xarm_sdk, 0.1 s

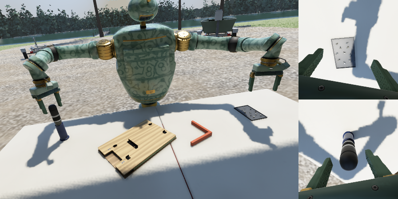R 354 -519 191, -1 -1 -100, 81 -59 0, 69. L 478 514 186, 0 0 -100, -28 -96 0, 100. Base. Camera 1126 -124 534, -89 10 -44, 15 98 -9
right.set_servo_cartesian([353.9, -518.6, 191.3, -179.9, 0.4, 54.1])
right.set_gripper_position(536)
left.set_servo_cartesian([478.2, 513.7, 185.5, 179.8, 0.0, -16.3])
left.set_gripper_position(773)
base.move(0.0, 0.0, 0.0)

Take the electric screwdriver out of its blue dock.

right.set_servo_cartesian([354.1, -519.0, 167.8, -180.1, 0.2, 54.1])
left.set_servo_cartesian([478.3, 513.6, 185.5, 179.8, 0.1, -16.3])
base.move(0.1, 0.2, 0.0)
